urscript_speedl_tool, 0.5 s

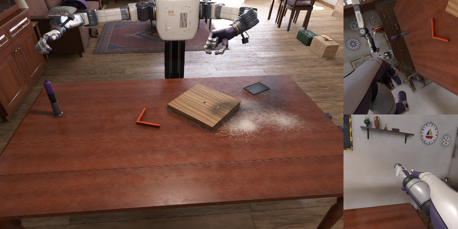R -527 464 1032, 38 65 -66, -42 -51 -75, 0, tips 65 96 79, 23 81 105, 4 84 111, -13 78 106, -31 69 91. L 180 446 992, -40 46 -79, 84 -15 -51, 6, tips 17 -32 107, 18 -62 107, 7 -44 75, -10 -40 66, -21 -39 60. Base. Camera 856, 0 62 78, 100 0 0

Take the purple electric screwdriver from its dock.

speedl(in_tool([-0.173, 0.031, -0.055, -0.30, 0.34, 0.48]), a=5) # right
rq_move(255) # right
set_thumb([0.000, 0.000, 0.000]) # right
set_index([0.000, 0.000, 0.000]) # right
set_middle([0.000, 0.000, 0.000]) # right
set_ring([0.000, 0.000, 0.000]) # right
set_little([0.000, 0.000, 0.000]) # right
speedl(in_tool([0.000, 0.000, 0.000, 0.00, 0.00, 0.00]), a=5) # left
rq_move(240) # left
set_thumb([0.000, 0.000, 0.000]) # left
set_index([0.000, 0.000, 0.000]) # left
set_middle([0.000, 0.000, 0.000]) # left
set_ring([0.000, 0.000, 0.000]) # left
set_little([0.000, 0.000, 0.000]) # left
set_base([0.000, 0.000, 0.000])
